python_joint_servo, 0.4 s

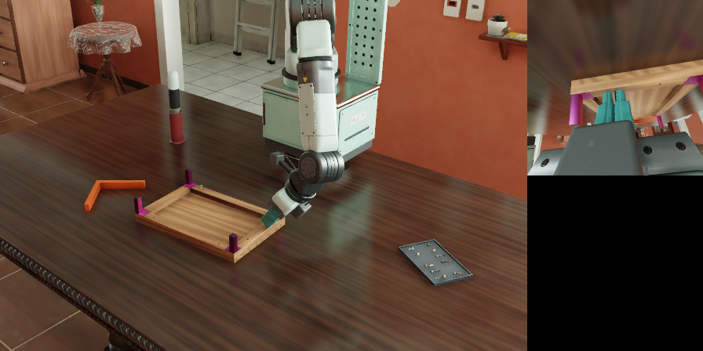R joints -36 63 6 94 -43 56 -21, 394 156 48, 4 -60 -80, 100 9 -2, 6. Camera 1365 983 815, -67 -58 -46, -65 76 0
arm.servo_j([-0.621, 1.106, 0.098, 1.649, -0.751, 0.970, -0.366])
arm.gripper.move(0.006)

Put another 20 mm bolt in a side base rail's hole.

arm.servo_j([-0.621, 1.111, 0.098, 1.646, -0.752, 0.969, -0.365])
arm.gripper.move(0.004)
